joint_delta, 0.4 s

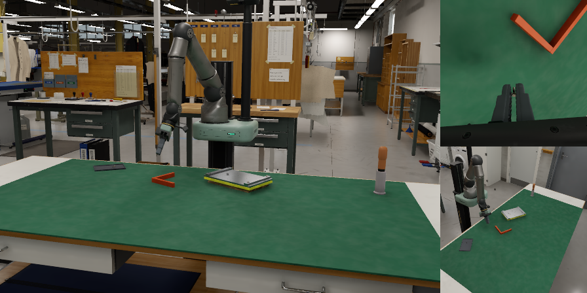R joints 23 35 -2 142 -8 -27 59, 425 -171 106, 48 -17 -86, 86 30 42, 6. Torso joints 574. Base. Camera 2299 567 532, -95 -23 -20, -23 97 1

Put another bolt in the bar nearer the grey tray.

R447489490487457558419494 B500500500
